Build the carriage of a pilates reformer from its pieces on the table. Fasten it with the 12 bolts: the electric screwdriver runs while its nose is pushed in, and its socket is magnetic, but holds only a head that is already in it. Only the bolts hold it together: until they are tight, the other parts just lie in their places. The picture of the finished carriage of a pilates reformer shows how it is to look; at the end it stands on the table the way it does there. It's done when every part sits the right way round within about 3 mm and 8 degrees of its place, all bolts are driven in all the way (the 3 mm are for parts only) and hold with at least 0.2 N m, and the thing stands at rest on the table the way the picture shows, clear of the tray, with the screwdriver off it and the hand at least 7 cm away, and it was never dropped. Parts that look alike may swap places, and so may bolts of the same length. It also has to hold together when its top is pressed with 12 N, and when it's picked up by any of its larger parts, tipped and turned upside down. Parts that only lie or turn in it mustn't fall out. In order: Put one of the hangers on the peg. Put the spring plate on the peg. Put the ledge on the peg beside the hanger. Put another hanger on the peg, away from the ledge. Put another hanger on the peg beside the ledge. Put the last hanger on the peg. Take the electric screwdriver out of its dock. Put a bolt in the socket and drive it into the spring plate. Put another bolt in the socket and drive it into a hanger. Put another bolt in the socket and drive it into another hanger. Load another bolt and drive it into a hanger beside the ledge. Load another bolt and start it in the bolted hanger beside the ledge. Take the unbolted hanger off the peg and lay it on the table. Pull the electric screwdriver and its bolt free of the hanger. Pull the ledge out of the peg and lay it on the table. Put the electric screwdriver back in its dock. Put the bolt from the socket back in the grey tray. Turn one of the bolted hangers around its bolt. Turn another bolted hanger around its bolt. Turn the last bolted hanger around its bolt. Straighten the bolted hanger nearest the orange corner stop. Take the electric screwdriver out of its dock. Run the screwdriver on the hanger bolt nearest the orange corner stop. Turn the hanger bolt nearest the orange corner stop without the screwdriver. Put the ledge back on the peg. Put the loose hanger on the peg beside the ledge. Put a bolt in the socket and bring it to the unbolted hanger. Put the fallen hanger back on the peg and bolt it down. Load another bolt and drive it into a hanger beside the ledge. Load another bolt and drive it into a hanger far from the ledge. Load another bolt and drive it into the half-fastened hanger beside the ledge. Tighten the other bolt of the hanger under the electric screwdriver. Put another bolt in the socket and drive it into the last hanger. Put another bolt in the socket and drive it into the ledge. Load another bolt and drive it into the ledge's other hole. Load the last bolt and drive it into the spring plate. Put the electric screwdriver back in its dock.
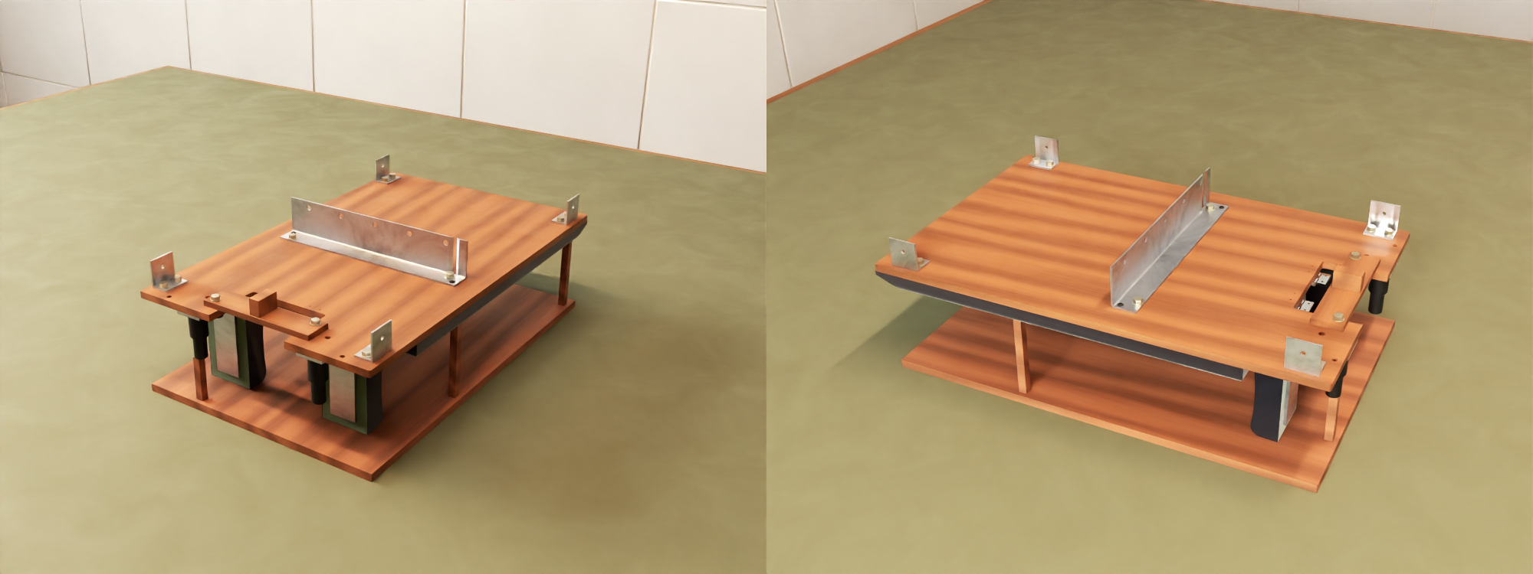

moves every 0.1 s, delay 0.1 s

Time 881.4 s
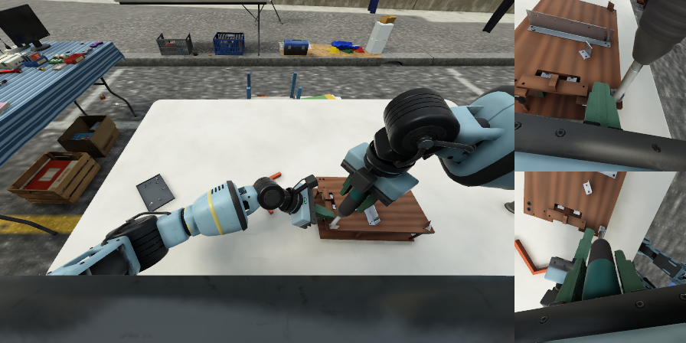C551 R557594307500600500549500413039e628545280 L557627313588547492491500400000e438601287

hold
hold
hold
hold
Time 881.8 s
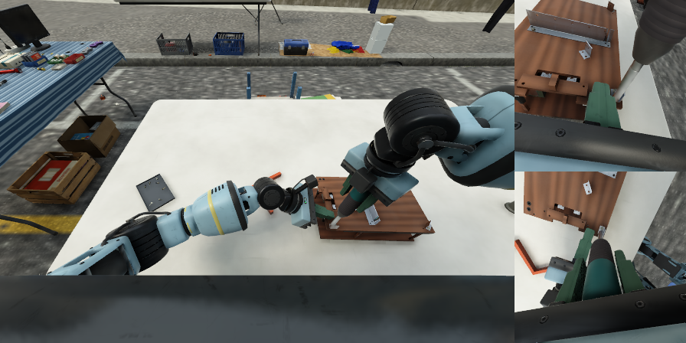C551 R557594307500600500549500413039e628545280 L557627313588547492491500400000e438601287

hold
hold
hold
hold
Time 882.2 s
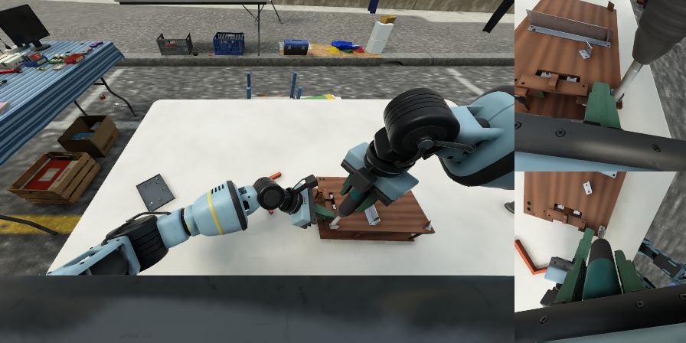C551 R557594307500600500549500413039e628545280 L557627313588547492491500400000e438601287

hold
hold
hold
hold
